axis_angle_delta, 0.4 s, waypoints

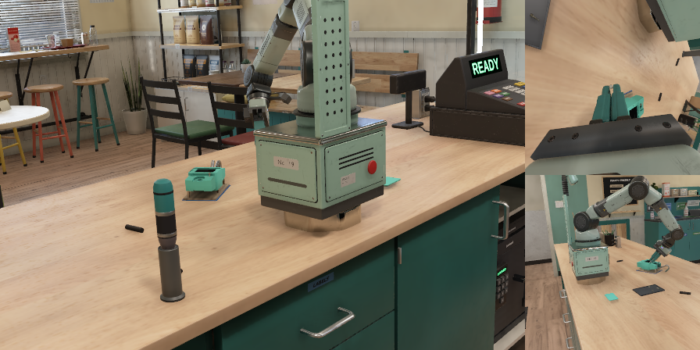R 365 -163 125, -43 47 -77, -46 62 64, 6. Camera -1038 1251 552, 68 -69 -26, -72 -69 -5

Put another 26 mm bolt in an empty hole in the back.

position: 4.3 5.4 0.8; rotation: -0.58 0.43 -0.69 25.9; gripper: 0.0
